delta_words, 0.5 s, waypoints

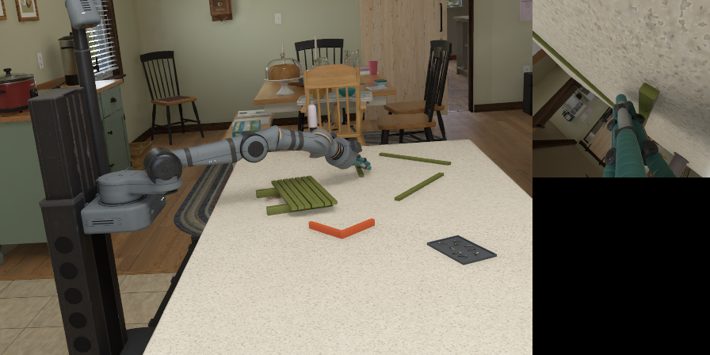R 317 608 2217, 61 48 63, -33 88 -35, 3. Base. Camera 631, -2 27 96, 100 8 0

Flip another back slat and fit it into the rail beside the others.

R down 8 tipaway 0 open 4
